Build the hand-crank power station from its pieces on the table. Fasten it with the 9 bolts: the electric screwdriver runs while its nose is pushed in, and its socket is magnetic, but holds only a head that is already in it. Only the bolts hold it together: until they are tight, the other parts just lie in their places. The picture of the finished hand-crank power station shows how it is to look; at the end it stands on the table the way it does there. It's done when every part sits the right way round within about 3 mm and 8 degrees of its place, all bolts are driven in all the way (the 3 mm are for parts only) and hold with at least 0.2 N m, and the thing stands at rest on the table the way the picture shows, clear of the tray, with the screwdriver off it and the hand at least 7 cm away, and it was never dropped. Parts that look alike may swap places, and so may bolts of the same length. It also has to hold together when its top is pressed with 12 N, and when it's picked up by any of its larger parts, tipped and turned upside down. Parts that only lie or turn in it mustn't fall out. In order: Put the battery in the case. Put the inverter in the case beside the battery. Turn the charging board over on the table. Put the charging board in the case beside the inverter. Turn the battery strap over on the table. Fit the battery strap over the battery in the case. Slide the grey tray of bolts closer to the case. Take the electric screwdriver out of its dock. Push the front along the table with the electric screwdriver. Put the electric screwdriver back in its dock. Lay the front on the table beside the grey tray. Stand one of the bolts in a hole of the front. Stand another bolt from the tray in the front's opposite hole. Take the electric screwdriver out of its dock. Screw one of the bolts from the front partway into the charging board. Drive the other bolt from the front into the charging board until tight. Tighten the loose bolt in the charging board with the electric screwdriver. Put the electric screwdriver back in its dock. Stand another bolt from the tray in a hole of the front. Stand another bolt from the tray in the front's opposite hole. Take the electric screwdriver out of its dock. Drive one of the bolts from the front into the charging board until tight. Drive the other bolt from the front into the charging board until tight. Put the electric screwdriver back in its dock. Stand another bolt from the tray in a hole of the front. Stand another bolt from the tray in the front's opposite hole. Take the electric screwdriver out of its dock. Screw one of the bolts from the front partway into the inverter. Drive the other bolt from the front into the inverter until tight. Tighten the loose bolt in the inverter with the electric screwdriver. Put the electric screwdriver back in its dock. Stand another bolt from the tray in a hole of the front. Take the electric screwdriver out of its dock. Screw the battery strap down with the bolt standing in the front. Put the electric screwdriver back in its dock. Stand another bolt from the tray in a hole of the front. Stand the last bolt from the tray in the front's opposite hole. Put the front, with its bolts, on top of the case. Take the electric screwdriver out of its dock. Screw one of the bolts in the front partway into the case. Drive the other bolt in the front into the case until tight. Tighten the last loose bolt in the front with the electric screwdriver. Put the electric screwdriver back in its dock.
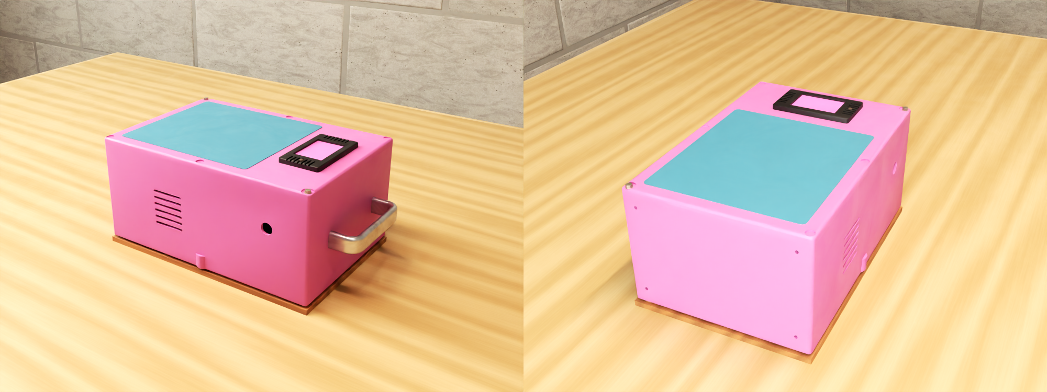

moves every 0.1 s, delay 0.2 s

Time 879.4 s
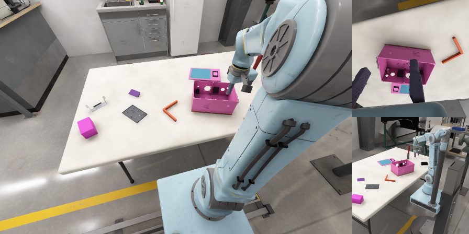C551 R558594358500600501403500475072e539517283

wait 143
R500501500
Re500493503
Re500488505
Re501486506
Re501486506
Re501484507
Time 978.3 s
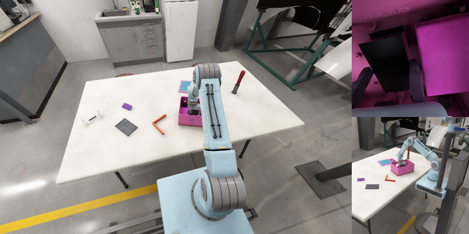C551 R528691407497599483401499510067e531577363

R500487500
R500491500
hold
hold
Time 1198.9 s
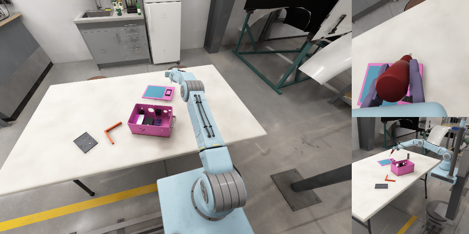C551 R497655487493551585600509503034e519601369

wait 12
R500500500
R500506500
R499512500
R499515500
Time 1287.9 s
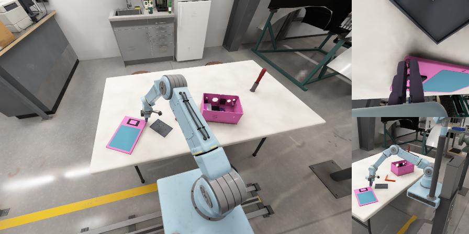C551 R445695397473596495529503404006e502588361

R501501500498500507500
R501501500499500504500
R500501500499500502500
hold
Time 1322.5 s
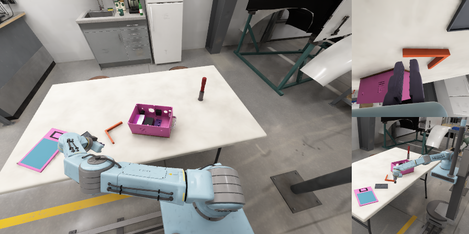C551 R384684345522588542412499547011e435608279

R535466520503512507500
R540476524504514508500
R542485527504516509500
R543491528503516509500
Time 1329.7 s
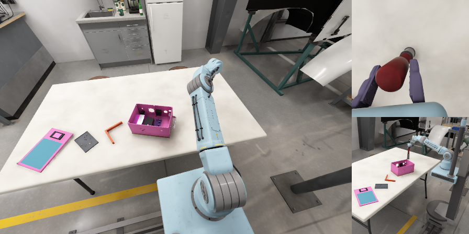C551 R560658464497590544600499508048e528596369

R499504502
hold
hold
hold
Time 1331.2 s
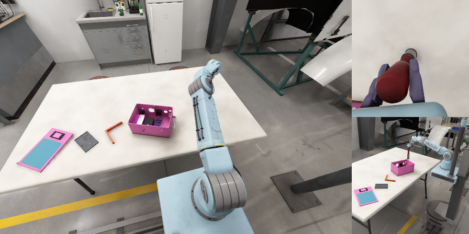C551 R559660465496590543600501508034e530599370

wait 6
R503495500
R503490500
R503484500
R502481500
R501475500
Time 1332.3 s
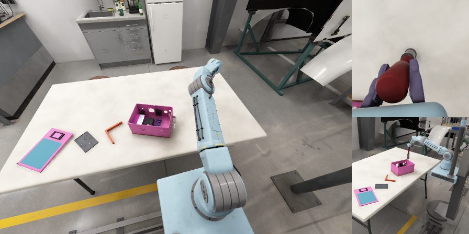C551 R560657465497590543600500508034e529597370

R500469499
R500463499
R499461500
R500466501
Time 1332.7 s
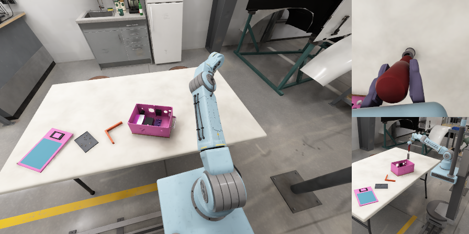C551 R560644465497590544600499508034e530591368

R501474500
R501484500
hold
hold
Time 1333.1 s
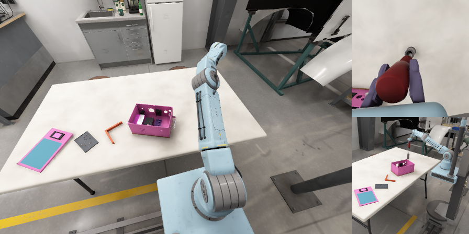C551 R560633465497590544600499508034e532587367

hold
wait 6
B500501500
B501506500
B501513500
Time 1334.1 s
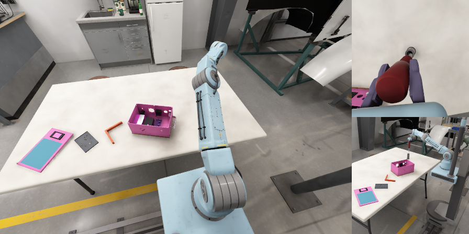C551 R560633465497590544600499508034e532587367

B500521500
B501528500
B502535500
B501542499
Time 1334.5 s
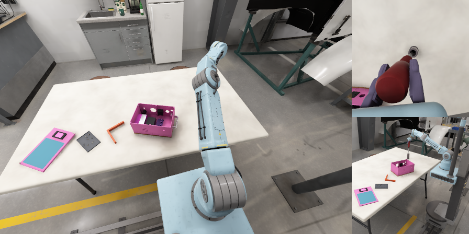C551 R560633465497590544600499508034e531587367

B501549499
B502554500
B502558500
B502562499
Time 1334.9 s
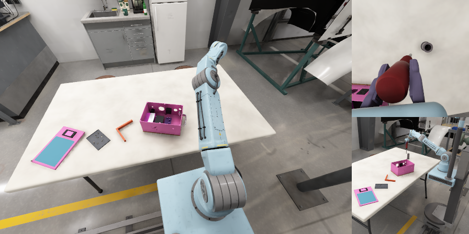C551 R560633465497590544600499508034e529587367

B503564499
B503567500
B502569500
B502570499
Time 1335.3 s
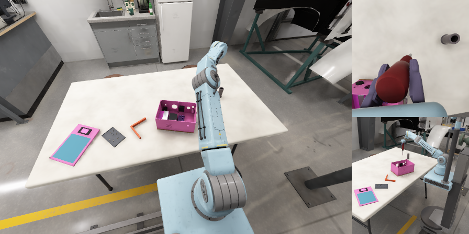C551 R560633465497590544600499508034e529587366

B502570499
B502569500
B502566500
B502564499
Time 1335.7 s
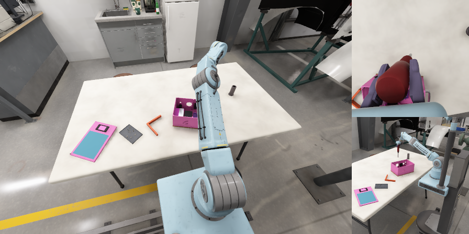C551 R560633465497590544600499508034e529587366

B502561499
B502556500
B501551500
B501545500
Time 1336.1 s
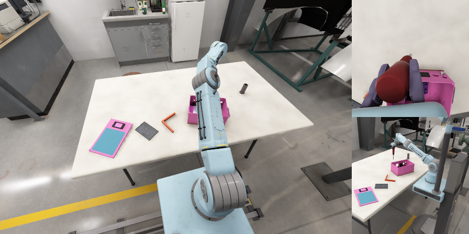C551 R560633465497590544600499508034e530587366

B502539499
B501532499
B500526500
B501518500
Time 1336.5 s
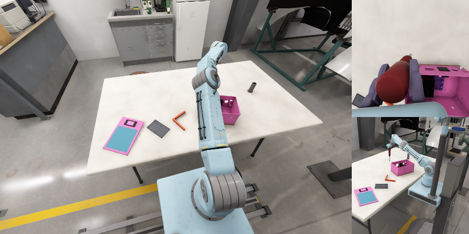C551 R560633465497590544600499508034e531587366

B501510500
hold
hold
hold
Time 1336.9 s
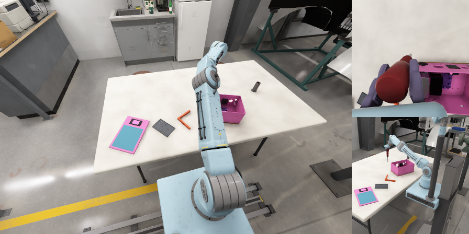C551 R560633465497590543600499508034e533587367

hold
hold
hold
hold
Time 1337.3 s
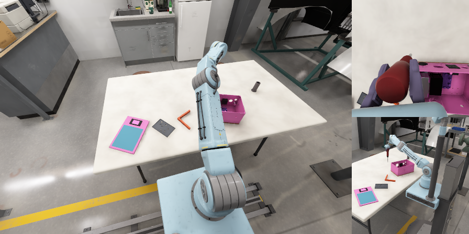C551 R560633465497590544600499508034e533587367

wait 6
R496499497500499500500
R488500491499496499500
R477500484498493499500
R466502477497491498500
R459503471497489498500
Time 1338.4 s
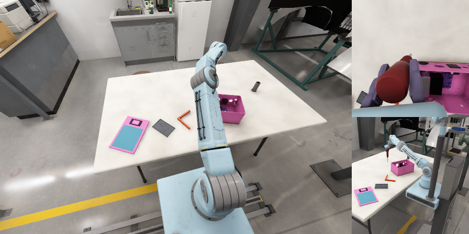C551 R557634463496590543599498512034e526583365

R455504469497487498500
R455503468496486498500
R454504469496486498500
R455505469497487498500
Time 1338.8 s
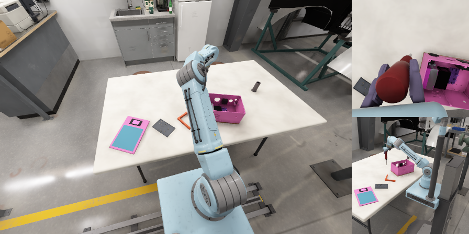C551 R539635451492592538596496529034e510572357

R455505469497487498500
R456504469497486498500e474486479
R456504470497486499500
R455503470497487500500
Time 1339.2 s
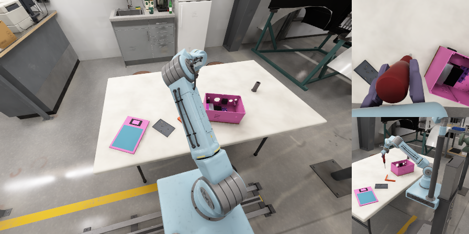C551 R520638438488594532587494548034e498564347

R454502469497486500500
R454502469498486499500
R454504470498486499500
R454505470498486500500
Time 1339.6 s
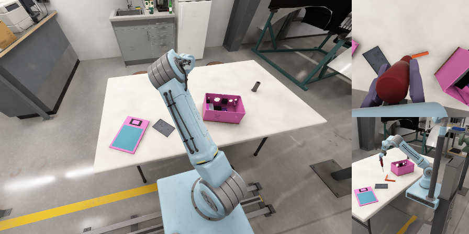C551 R498640423483595525574495567034e489558338

R456505470498486500500
R456504469498487501500
R455505469499486501500
R455506469499486501500
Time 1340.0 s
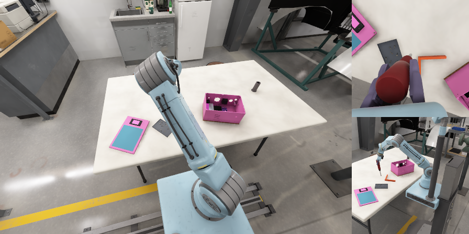C551 R480642412479596519560497580034e483554329

R455504469499486501500
R455503469499486501500
R455503470499486501500
R455503470499487501500
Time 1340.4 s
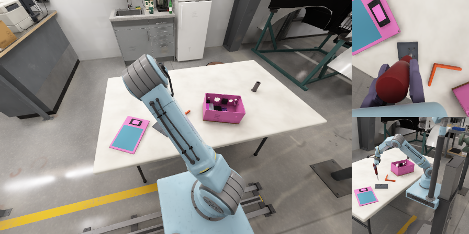C551 R458644397474596513540499592034e478552321

R456502470499487502500e486501484
R455502468499486502500
R454503468500486502500
R454503468500486503500
